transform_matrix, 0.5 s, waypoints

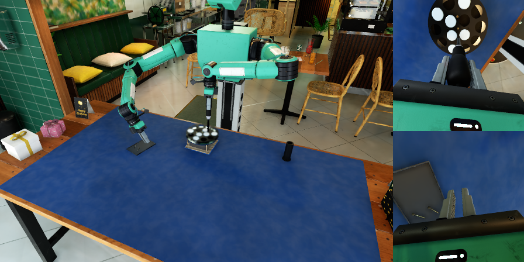R 633 -266 74, -1 49 -87, 37 81 45, 14. L 425 34 261, 0 -1 -100, -97 -26 0, 35. Base. Camera 1598 478 915, -76 -34 -55, -40 91 0
right matrix: -0.929 0.371 -0.012 0.633 0.318 0.813 0.487 -0.266 0.190 0.449 -0.873 0.074; gripper: 0.014
left matrix: 0.256 -0.967 0.001 0.425 -0.967 -0.256 -0.007 0.034 0.007 0.001 -1.000 0.261; gripper: 0.035
base: 0.000 0.000 0.000

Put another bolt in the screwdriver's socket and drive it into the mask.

right matrix: -1.000 0.005 -0.008 0.646 0.003 0.986 0.169 -0.307 0.009 0.169 -0.986 0.051
left matrix: 0.256 -0.967 0.004 0.425 -0.967 -0.256 -0.003 0.034 0.004 -0.004 -1.000 0.256; gripper: 0.000
